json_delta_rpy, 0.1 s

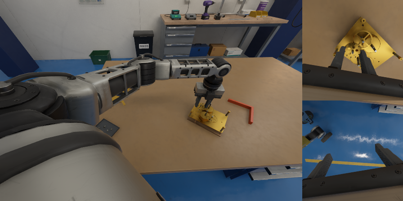R 420 -299 197, 0 0 -100, 89 -45 0, 108. L 560 129 94, 1 0 -100, 55 -84 0, 37. Base. Head 42 45. Camera 100 55 516, 52 48 -71, 67 -74 0

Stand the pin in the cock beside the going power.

{"left": {"position": {"x": 0.0, "y": -0.5, "z": -3.5}, "rotation": {"roll": -0.3, "pitch": -1.6, "yaw": 0.0}, "grip": 0.00}}
